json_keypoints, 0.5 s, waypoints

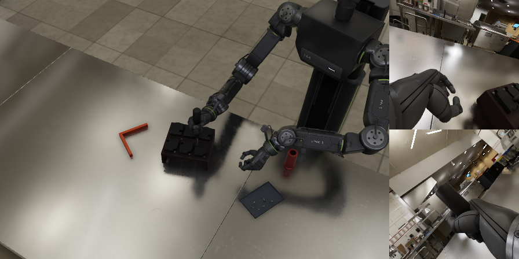R 715 -118 235, 64 76 7, 75 -64 13, 0, tips 30 55 86, 16 30 60, 4 28 60, -7 25 56, -18 25 53. L 625 17 106, 27 -76 -59, -86 -46 20, 2, tips 15 -28 90, 15 -51 92, 6 -36 62, -8 -34 55, -18 -33 50. Base. Camera 1361 515 1326, -45 -46 -76, -71 71 0
{"right": {"points": [638.3, -209.6, 226.4, 707.8, -111.4, 233.6, 722.8, -124.3, 236.3], "thumb": [30.2, 54.7, 85.5], "index": [16.4, 29.6, 59.7], "middle": [4.2, 28.2, 59.5], "ring": [-7.3, 24.7, 56.4], "little": [-17.9, 24.7, 53.4]}, "left": {"points": [592.5, 107.9, 177.1, 615.1, 11.6, 108.2, 634.6, 22.0, 103.7], "thumb": [15.0, -28.4, 90.4], "index": [15.1, -50.6, 91.7], "middle": [5.5, -36.3, 62.3], "ring": [-8.0, -33.5, 55.0], "little": [-18.3, -33.0, 50.3]}, "base": [0.0, 0.0, 0.000]}

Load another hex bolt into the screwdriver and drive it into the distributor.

{"right": {"points": [637.4, -209.3, 219.4, 706.8, -111.1, 226.2, 721.9, -124.0, 228.8], "thumb": [28.8, 59.3, 82.9], "index": [17.6, 36.7, 44.8], "middle": [4.1, 37.3, 48.6], "ring": [-9.2, 36.9, 42.6], "little": [-18.8, 34.5, 38.2]}, "left": {"points": [592.6, 108.2, 177.1, 615.2, 11.9, 108.2, 634.7, 22.3, 103.7], "index": [15.1, -50.5, 91.6], "middle": [5.5, -36.4, 61.8], "ring": [-8.0, -33.6, 54.7], "little": [-18.2, -33.0, 50.4]}, "base": [0.1, 0.0, 0.000]}
